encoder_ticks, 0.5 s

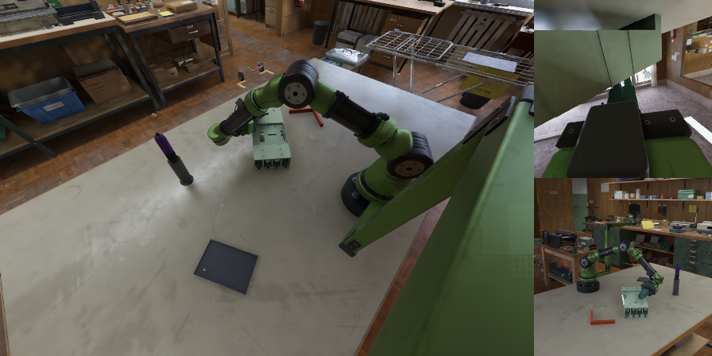R joints -28 61 -1 75 -106 113 -79, 502 27 96, 17 -96 -21, 98 17 1, 6. Camera 31 449 536, 41 -41 -81, -71 -71 0
1733,2740,2036,2896,844,3335,1147,6

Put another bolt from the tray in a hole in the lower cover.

1732,2743,2035,2895,846,3334,1149,0
